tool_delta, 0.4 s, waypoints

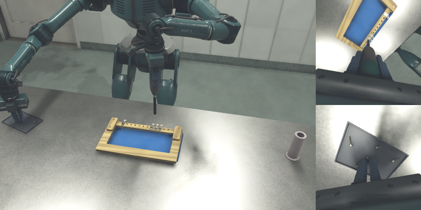R -593 816 966, 0 100 0, 98 0 20, 8. L -14 573 899, 0 100 1, -19 0 98, 35. Base. Camera 832, 0 61 80, 100 0 0

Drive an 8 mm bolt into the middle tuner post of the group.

R501500500500500500498 L500500499500500500465 B500500500
